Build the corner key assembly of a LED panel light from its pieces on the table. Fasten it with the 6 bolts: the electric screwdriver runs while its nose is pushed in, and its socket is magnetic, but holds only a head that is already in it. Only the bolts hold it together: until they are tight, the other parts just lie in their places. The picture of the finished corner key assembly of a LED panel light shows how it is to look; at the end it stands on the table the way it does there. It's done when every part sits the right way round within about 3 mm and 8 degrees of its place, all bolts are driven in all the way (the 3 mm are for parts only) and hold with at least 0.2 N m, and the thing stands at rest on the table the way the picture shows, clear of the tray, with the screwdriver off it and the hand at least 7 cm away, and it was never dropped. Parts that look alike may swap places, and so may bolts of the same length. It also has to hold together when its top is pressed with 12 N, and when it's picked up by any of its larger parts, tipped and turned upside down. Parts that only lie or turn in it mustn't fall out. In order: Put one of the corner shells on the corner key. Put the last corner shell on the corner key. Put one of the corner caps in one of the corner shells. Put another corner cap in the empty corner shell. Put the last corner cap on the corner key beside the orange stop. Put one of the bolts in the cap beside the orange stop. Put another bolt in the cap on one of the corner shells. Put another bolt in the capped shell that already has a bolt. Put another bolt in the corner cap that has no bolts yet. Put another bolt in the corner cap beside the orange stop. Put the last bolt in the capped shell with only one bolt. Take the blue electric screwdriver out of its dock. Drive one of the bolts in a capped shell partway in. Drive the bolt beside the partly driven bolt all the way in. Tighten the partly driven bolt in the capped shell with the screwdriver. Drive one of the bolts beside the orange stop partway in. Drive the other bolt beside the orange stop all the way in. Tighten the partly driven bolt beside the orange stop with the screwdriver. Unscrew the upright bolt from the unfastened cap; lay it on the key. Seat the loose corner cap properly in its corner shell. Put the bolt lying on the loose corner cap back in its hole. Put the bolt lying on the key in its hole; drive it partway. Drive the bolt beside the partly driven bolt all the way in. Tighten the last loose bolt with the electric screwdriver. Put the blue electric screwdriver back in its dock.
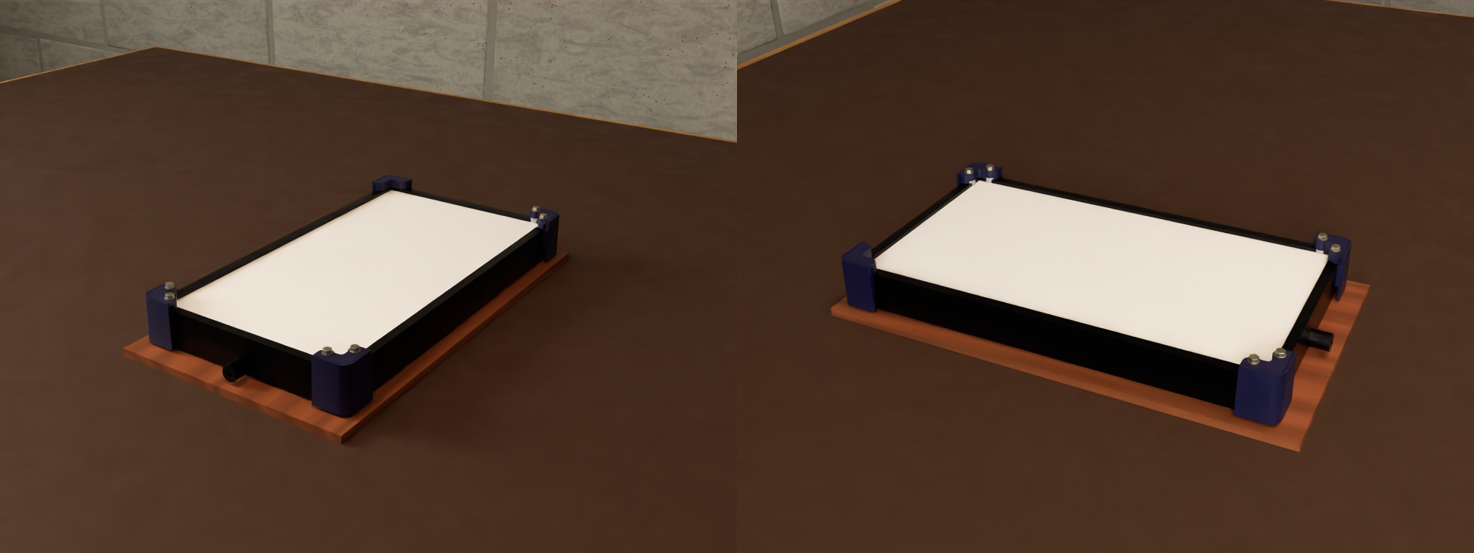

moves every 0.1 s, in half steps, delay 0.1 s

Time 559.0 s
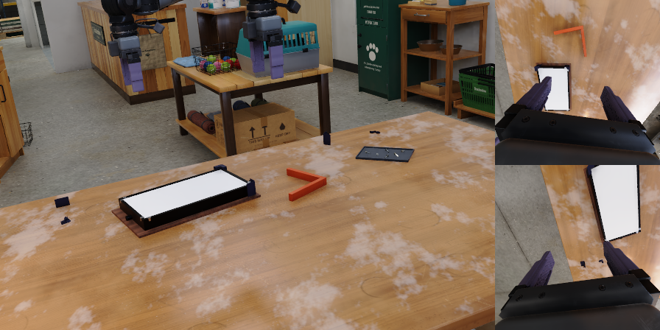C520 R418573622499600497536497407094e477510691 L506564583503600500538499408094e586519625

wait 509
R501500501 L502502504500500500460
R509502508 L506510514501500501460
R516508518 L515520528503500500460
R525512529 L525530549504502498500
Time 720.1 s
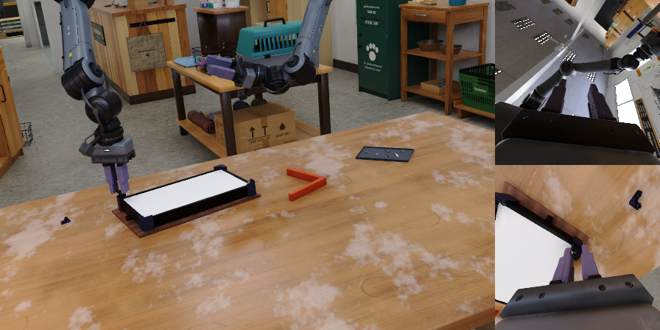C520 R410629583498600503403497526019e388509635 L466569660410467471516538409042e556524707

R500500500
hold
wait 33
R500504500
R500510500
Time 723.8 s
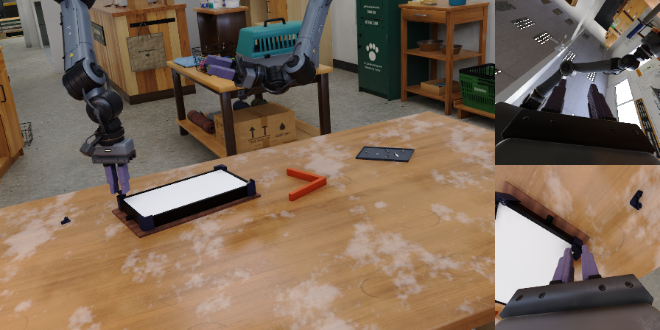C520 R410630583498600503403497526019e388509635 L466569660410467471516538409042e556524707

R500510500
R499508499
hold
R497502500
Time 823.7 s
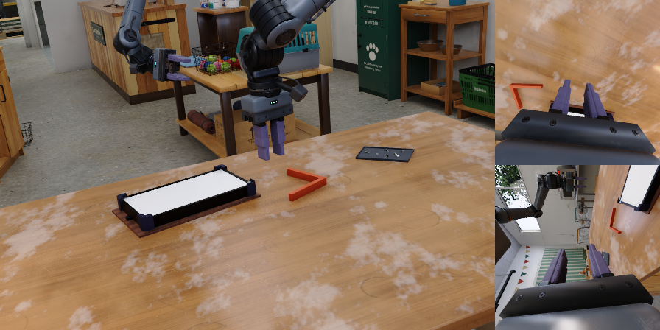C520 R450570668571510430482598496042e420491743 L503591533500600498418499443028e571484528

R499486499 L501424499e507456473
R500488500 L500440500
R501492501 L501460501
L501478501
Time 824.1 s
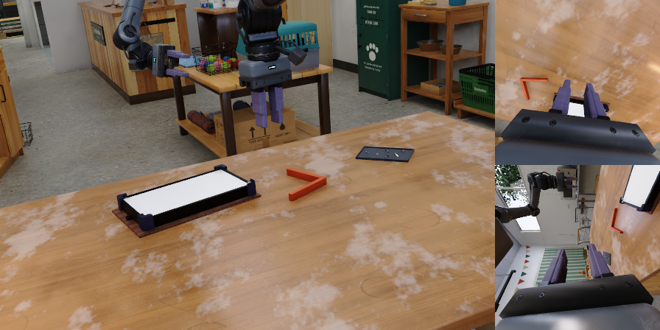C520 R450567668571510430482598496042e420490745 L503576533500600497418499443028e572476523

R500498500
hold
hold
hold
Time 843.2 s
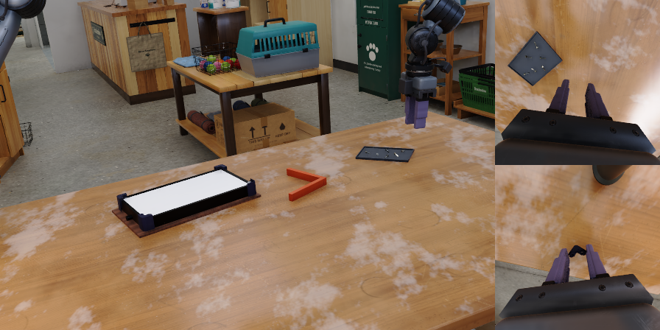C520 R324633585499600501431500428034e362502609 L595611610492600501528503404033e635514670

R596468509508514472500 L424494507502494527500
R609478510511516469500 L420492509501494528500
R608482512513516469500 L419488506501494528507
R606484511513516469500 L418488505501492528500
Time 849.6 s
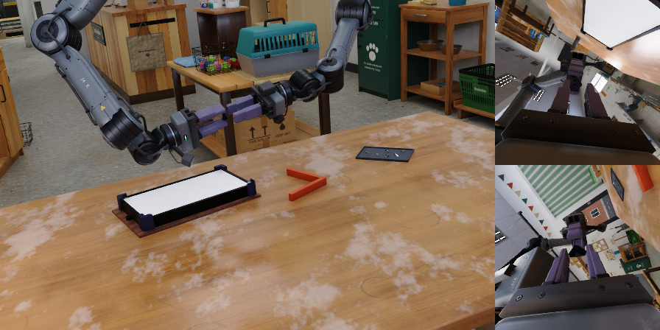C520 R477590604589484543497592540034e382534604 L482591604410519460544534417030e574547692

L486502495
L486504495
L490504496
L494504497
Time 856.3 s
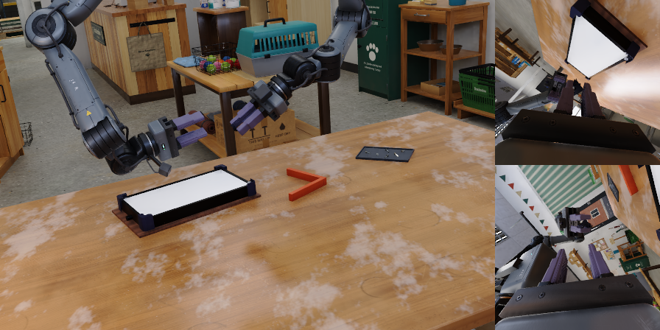C520 R464592598589484544497592540042e382530596 L485601599425562476559546433019e571552685

L504520487523494473500
L504520484522492471500
L505522486522492471500
L505522486519492471500
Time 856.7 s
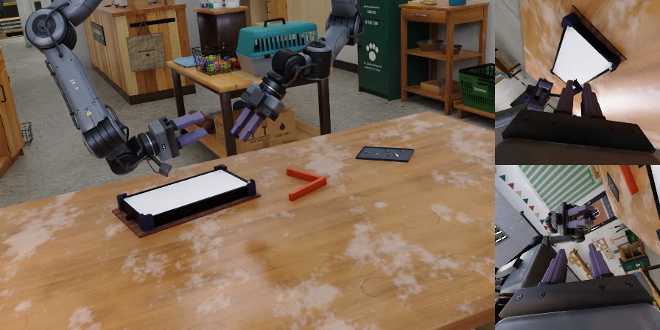C520 R464592598589484544497592540042e382530596 L485605596439577484570543443019e566554680

L505520486519490471500
L507518487518488470500
L508518489515488470500
L508518489515486470500
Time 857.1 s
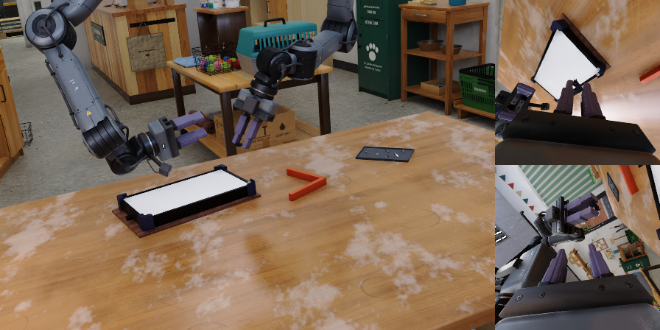C520 R464592598589484544497592540042e382530596 L487610593461592492584532457019e561559669

L508518489513486469500
L510516487512486470500
L511520486509486470500
L508528486509486470500
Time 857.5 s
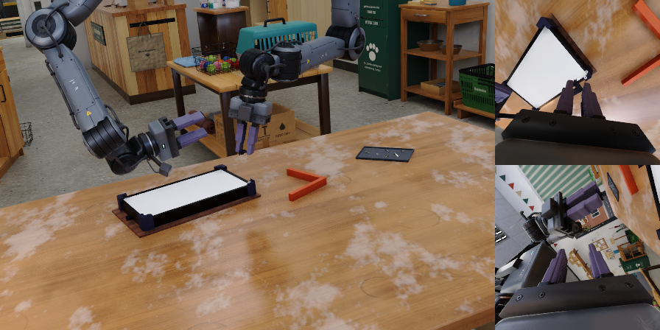C520 R464592598589484544497592540042e382530596 L489614590484599498594514469019e563562654

L507538487508486472500
L503552491505490480500
L503556494503494489500
L503544497
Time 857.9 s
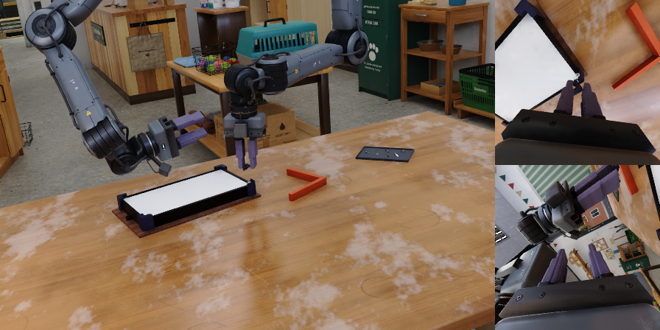C520 R464592598589484544497592540042e382530596 L490624588500600502597500477019e561563643

L500528500500500497500
L500516500500500500500
L500510500
L500506503
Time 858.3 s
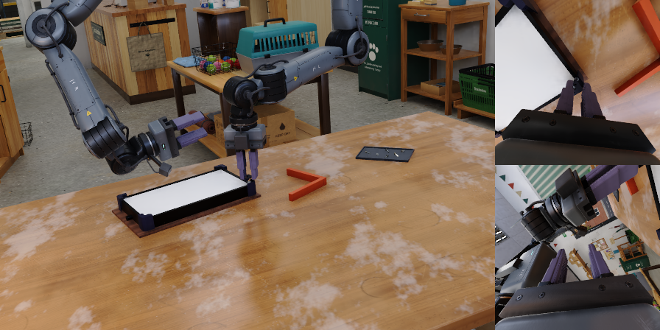C520 R464592598589484544497592540042e382530596 L490629588501600502597500477019e561563641

L499502501
L499500499
hold
hold
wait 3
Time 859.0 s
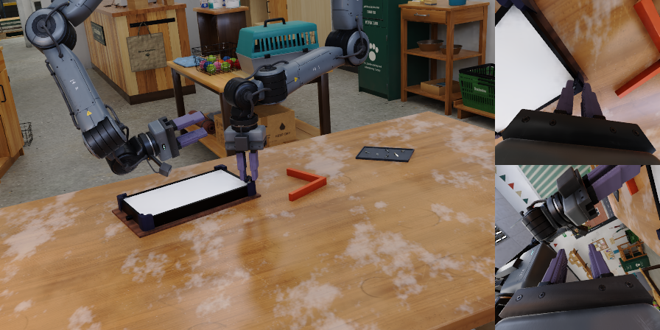C520 R464592598589484544497592540042e382530596 L490629588501600502597500477019e561563641

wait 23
L500502500
L501506501
L503508500
L504506501
L504504501
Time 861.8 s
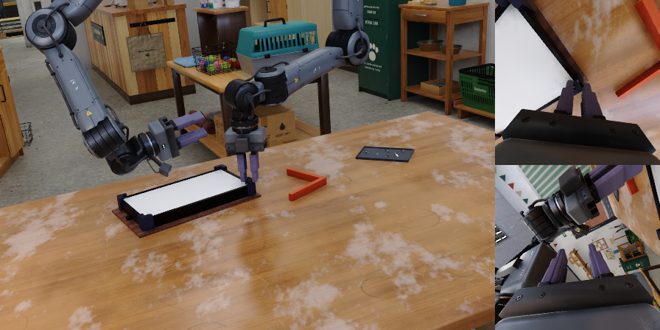C520 R464592598589484544497592540042e382530596 L490630588501600502597500477019e562563641

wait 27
L500502500500500500511
hold
hold
hold
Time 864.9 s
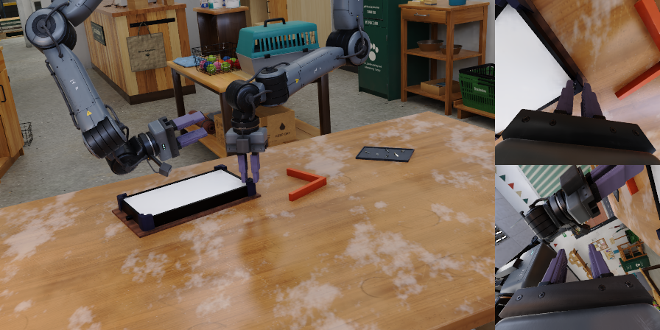C520 R464592598589484544497592540042e382530596 L490631588501600502597500477019e562563641

hold
hold
hold
hold
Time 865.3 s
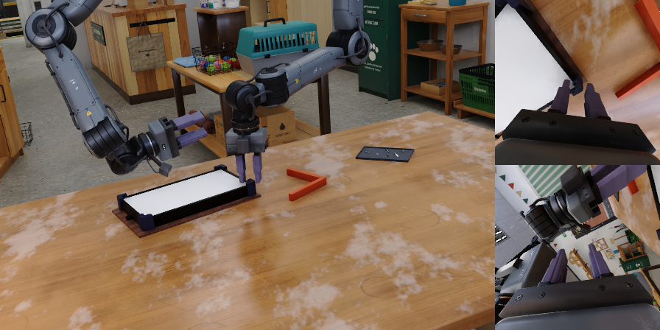C520 R464592598589484544497592540042e382530596 L490631588501600502597500477030e562563641

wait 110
L500494500
L500480500
L506468503
L527462512496500504500
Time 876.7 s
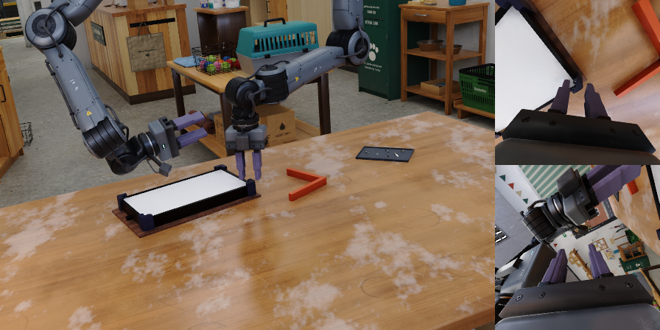C520 R464592598589484544497592540042e382530596 L491627588501600502597500477030e562563643

L553468523493498507497
L574486535490498510500
L584500539488500513500
L590504542486502512500
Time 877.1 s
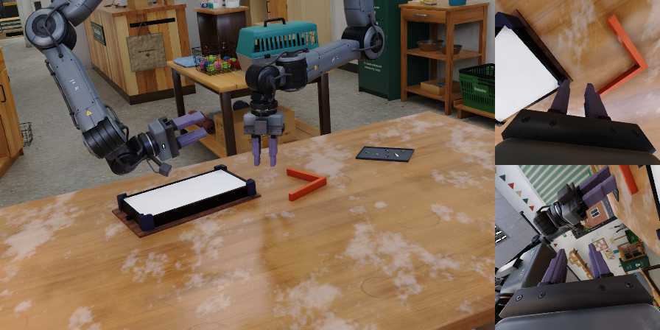C520 R464592598589484544497592540042e382530596 L505623595493600494597506477030e580560655

L591502543485502510500
L590502542482502510497
L587502539482504510500
L587502536480506509497
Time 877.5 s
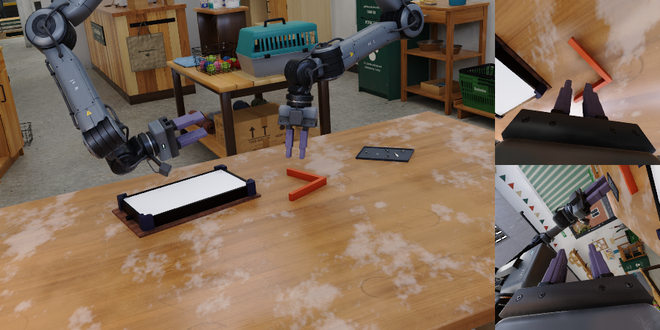C520 R464592598589484544497592540042e382530596 L525623604485597482596510474024e609547659

L586502541478508509500
L587504545478510509497
L586504546477512506500
L584504542477512506497
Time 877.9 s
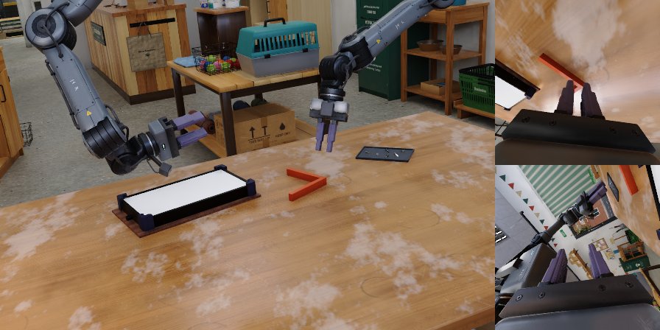C520 R464592598589484544497592540042e382530596 L545624614477592468593511465018e629529662

L587504539476514505500
L588502538476516505497
L587500539475518506500
L586500541475520506500
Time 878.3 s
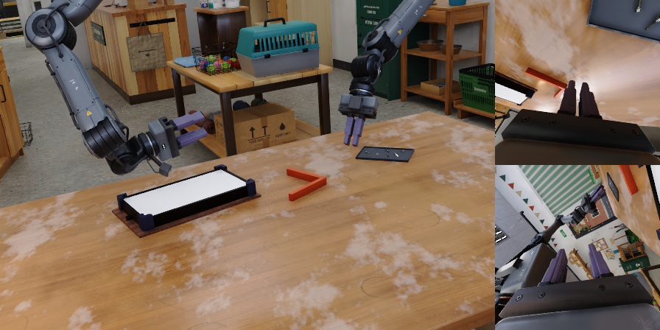C520 R464592598589484544497592540042e382530596 L564624623469584455588507453012e638513665

L583502541476522505500
L583506538476522505500
L574518535479522505500
L550538526486516503500
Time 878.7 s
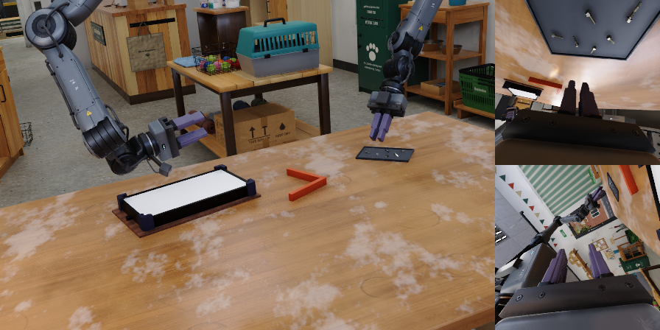C520 R464592598589484544497592540042e382530596 L582626631458574447578501438012e641506665

L524552515492508503500
L507544504
L500528500
L500516500
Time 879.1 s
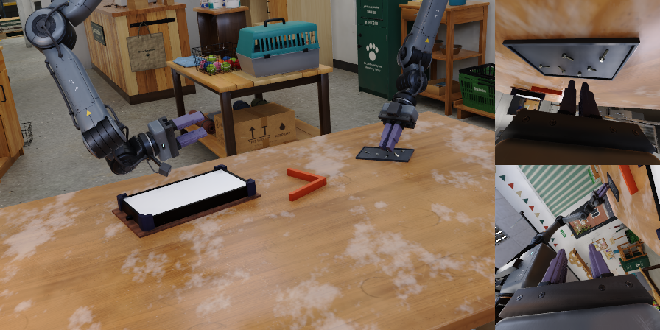C520 R464592598589484544497592540042e382530596 L585635633455571446576499435012e637513667

L500510503
hold
L500502500
hold
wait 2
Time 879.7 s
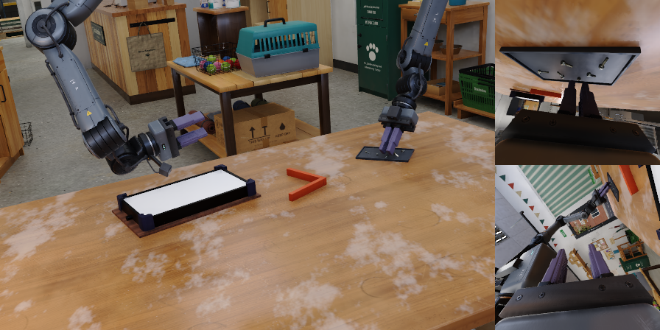C520 R464592598589484544497592540042e382530596 L585636633455571446576499435012e636515667

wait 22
L499506501
L499510501
L499510501
hold
L499502499
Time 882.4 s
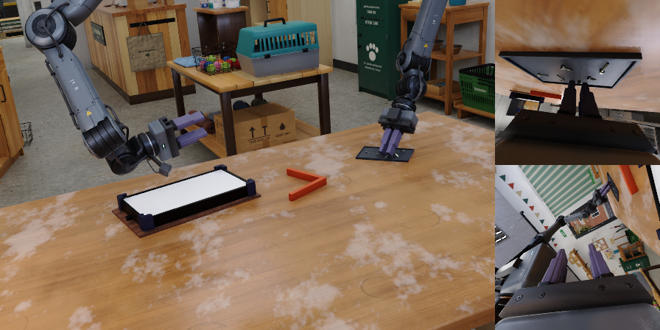C520 R464592598589484544497592540042e382530596 L585638634455571446576499435012e635516667

L500502497500502500497
L501502499500502500508
hold
hold
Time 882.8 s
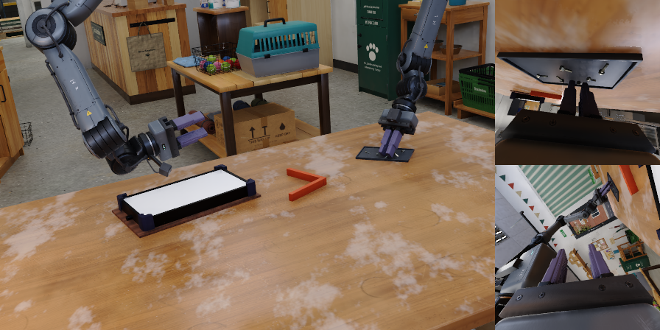C520 R464592598589484544497592540042e382530596 L585638633454571447575499434008e635516667

L500500500500498500497
hold
L499500499500500500497
hold
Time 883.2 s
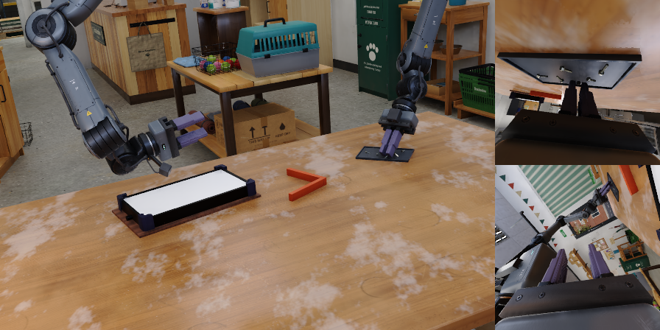C520 R464592598589484544497592540042e382530596 L585638634455571446576499435010e635516667

hold
hold
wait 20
L500500500500500500497
L499490501
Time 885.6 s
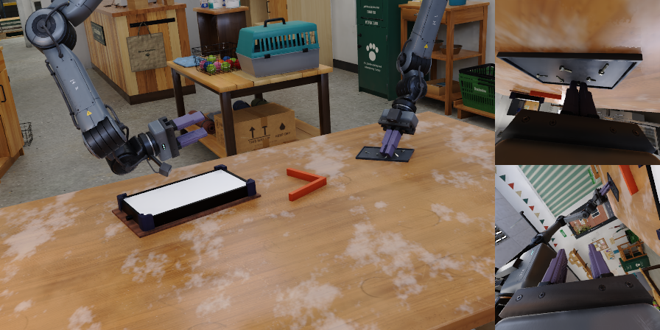C520 R464592598589484544497592540042e382530596 L585638633455571446576499435007e635516667

L499472501
L491452497500502497500
L479436493501502493504
L453444483503508486500
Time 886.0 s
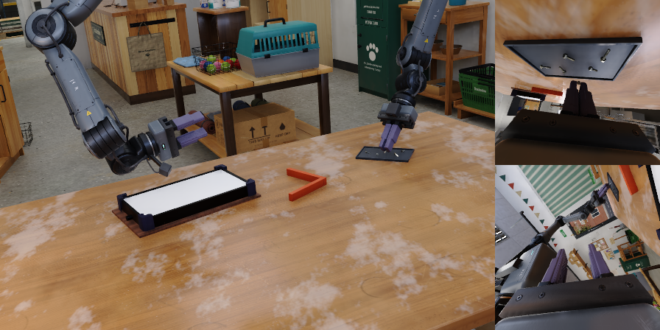C520 R464592598589484544497592540042e382530596 L584630633456572447575498434006e640508666

L430470472502514477500e508492483
L416488466502520474500
L415492471504526473500
L422490475504528476500
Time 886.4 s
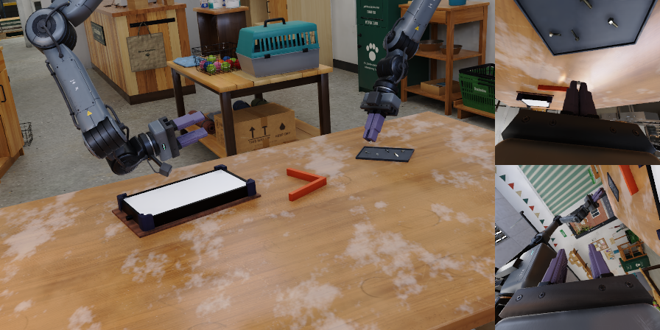C520 R464592598589484544497592540042e382530596 L568624627462580453565487425006e640510663

L429492473504530479500
L432494476502530480500
L433492477501532482500
L437494479500532483500
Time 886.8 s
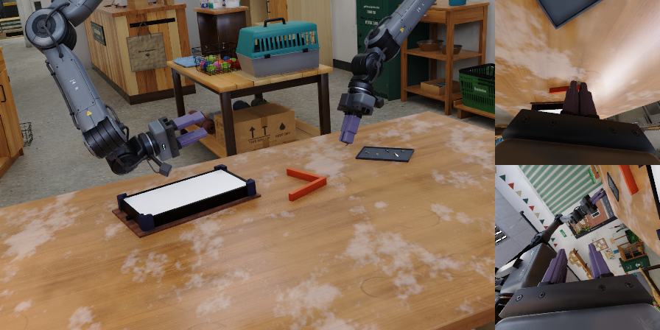C520 R464592598589484544497592540042e382530596 L552622622467587463544480412006e636519661

L442496477498532482500
L446498478497532483500
L452498484497532483500
L456500485497532483500
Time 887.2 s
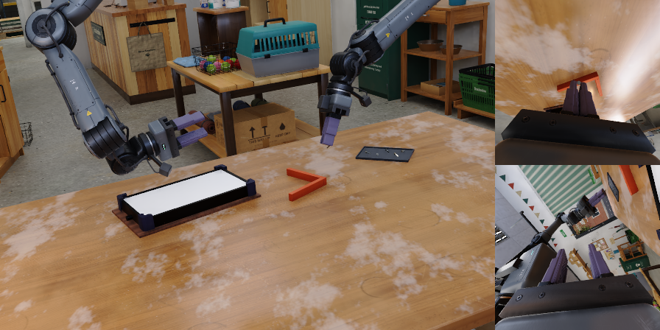C520 R464592598589484544497592540042e382530596 L539621617470591469517474405006e630529658

L454502484497532483500
L454502481494530483500e464544471
L454498481494530483500
L457498481494532483500
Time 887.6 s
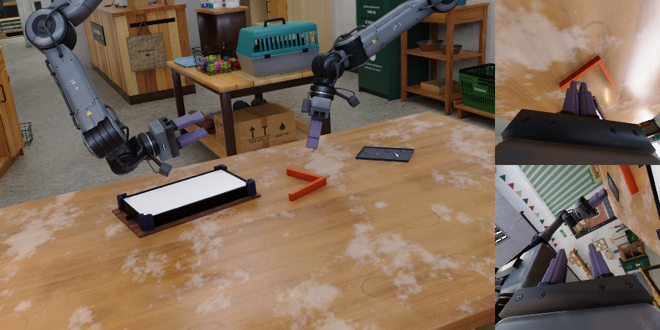C520 R464592598589484544497592540042e382530596 L529621613476593473490470405006e622538652

L459498480493532482500
L460498481493530482500
L461498482493530482500
L463496484490530482500
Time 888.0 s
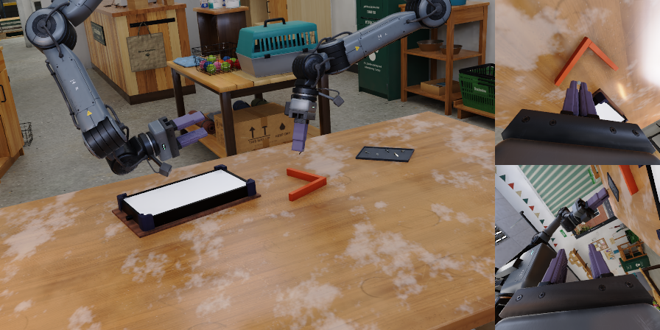C520 R464592598589484544497592540042e382530596 L519621609482595473464468413006e613546643

L464496482490530482500
L463496481491528480500
L461496480490528479500
L460496481488528480500
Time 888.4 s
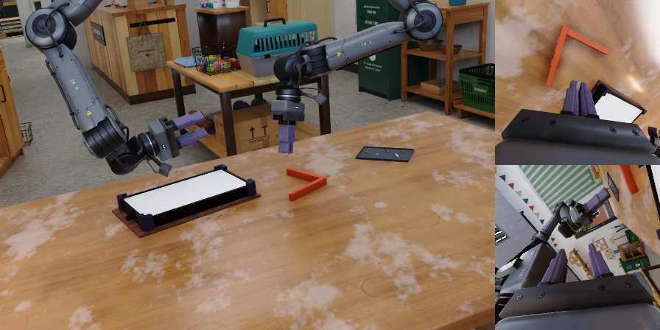C520 R464592598589484544497592540042e382530596 L511620605489594469440469426006e603550625

L464498482488528480500
L466498484490528479500
L466498484488528478500
L467498482487526479500
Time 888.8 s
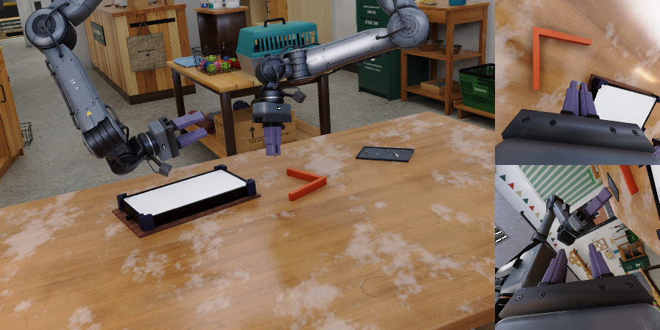C520 R464592598589484544497592540042e382530596 L503620601497592462421474444006e590550608

L467496479487524479500
L467496482488524478500
L466498484487524476500
L467502482485524478500
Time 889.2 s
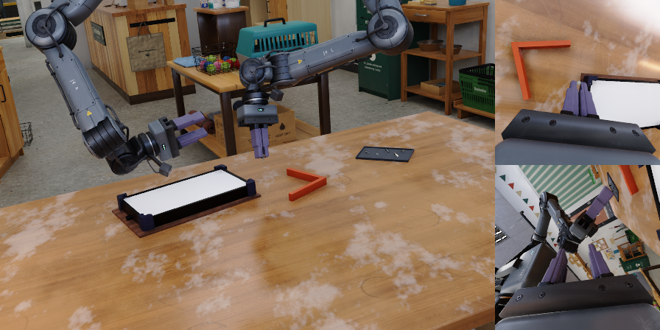C520 R464592598589484544497592540042e382530596 L495619597504588452409484463006e576549600

L468504481485522478500
L474514484487518482500
L480530492491514486500
L489536497494508492500
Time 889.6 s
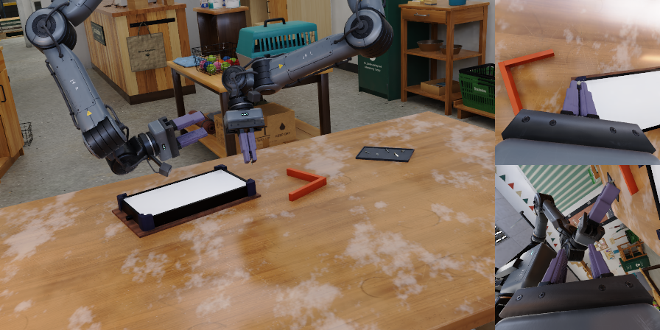C520 R464592598589484544497592540042e382530596 L489622594509581442402495479006e564549597

L494530500
L499520499
L500514497
L499508499
